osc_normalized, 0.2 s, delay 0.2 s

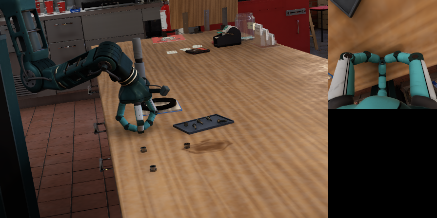R 416 8 762, 0 0 -100, -50 -87 0, 13, tips 0 -15 136, 13 7 136, -12 7 136. Base. Camera 995 -1219 1194, -36 89 -27, 93 35 -11

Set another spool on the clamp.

[-0.054, 0.149, 0.137, 0.000, 0.000, 0.000, 1.00, 0.000, 0.000, 0.000, 0.000, 0.000, 0.000, 0.000, 0.000, 0.000, 0.000, 0.000, 0.000]
